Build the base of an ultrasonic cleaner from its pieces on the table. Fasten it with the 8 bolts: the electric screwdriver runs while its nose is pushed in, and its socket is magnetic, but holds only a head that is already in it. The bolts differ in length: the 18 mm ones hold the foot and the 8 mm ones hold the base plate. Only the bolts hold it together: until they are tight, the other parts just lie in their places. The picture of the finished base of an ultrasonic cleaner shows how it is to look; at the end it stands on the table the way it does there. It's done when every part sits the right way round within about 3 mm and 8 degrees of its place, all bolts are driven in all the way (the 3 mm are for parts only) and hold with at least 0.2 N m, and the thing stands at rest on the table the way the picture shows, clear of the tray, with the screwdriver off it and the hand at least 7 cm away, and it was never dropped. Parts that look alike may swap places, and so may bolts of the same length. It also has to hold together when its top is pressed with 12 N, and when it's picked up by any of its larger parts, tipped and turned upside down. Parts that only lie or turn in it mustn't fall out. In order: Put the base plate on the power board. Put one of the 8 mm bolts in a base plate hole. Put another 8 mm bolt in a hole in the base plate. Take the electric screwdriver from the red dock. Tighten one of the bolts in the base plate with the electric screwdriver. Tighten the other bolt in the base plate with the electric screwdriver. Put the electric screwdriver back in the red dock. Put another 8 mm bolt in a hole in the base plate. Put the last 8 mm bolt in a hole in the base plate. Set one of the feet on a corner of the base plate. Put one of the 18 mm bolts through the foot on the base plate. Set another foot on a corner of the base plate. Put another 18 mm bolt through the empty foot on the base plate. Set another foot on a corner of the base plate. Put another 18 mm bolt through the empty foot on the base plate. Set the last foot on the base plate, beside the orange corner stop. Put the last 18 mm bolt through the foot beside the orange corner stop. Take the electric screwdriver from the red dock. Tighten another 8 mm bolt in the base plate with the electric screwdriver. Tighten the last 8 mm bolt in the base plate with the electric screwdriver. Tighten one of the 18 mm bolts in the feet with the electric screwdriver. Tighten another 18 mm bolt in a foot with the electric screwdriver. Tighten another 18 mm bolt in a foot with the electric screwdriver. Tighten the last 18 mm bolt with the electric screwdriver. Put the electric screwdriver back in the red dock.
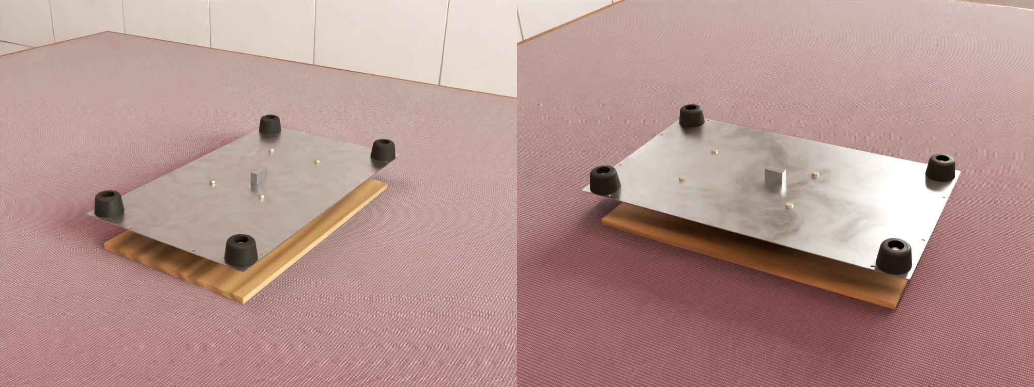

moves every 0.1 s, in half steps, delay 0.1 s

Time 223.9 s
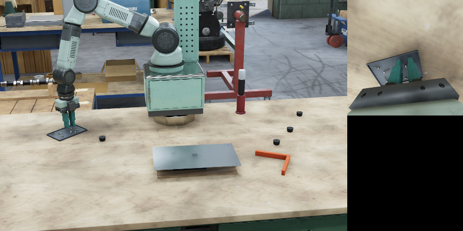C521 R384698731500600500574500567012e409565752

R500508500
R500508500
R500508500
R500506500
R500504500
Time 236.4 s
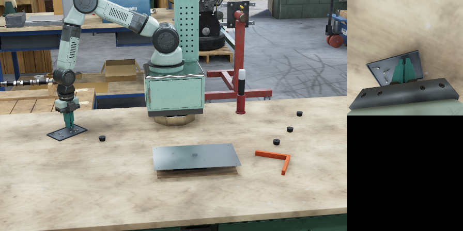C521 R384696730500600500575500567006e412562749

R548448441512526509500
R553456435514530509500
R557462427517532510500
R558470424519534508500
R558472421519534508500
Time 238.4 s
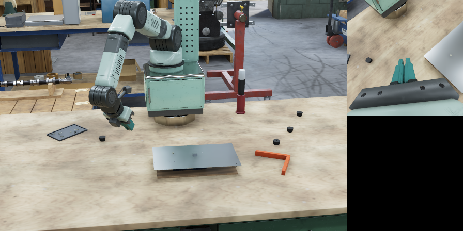C521 R464670659537572559585500447006e463570677

R605502483515534486500
R602502483515534486500
R601504481512532486500
R603508477510532487500
R604512474509532486500
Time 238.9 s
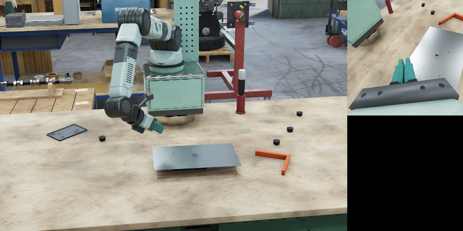C521 R490671654560559554567500426006e466574675

R598516471511530484500
R589520463510532483500
R585526453507536482500
R577532452507534482500
R565538456505528484500
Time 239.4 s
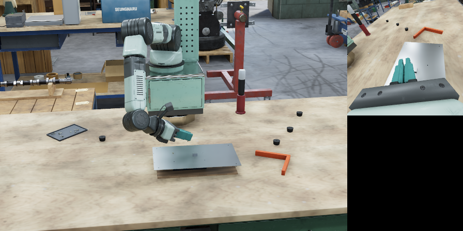C521 R516675645582544537542500409006e468583671

R543538467503520490500
R521536482499512496500
R502526493
hold
hold
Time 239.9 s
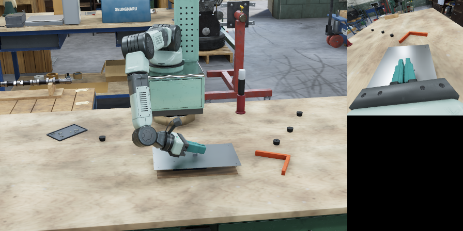C521 R526684637590535525527499404006e468596668

R500500500
hold
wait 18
R502502493
R510504480501500502500
R512506476
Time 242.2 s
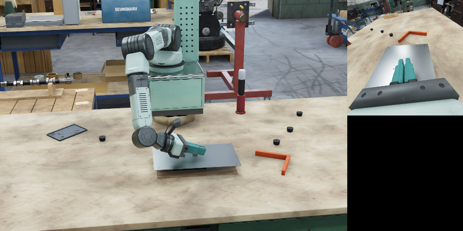C521 R526685636590536525527499404006e468596668

R508504481
R505504486
R502506493
R502506499
hold
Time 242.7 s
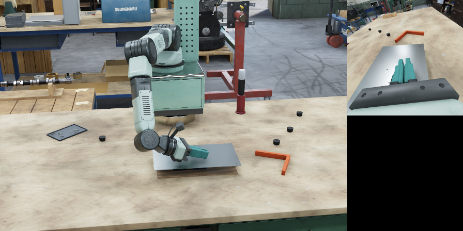C521 R528686632590536525527500404006e471600667

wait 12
R500502500
R500504500
R500506500
R500506500
R500506500
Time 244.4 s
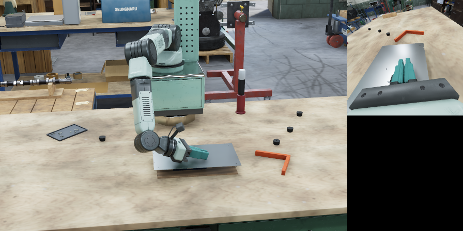C521 R528687632590536525527500404006e471601667

hold
hold
hold
hold
hold
R501502502
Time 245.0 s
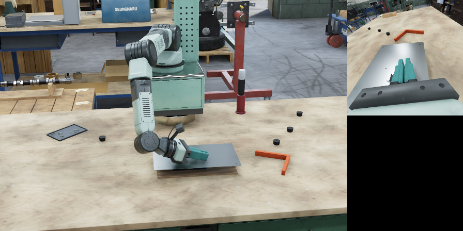C521 R528688632590536525527500404006e471601667

hold
R500504500
hold
hold
hold
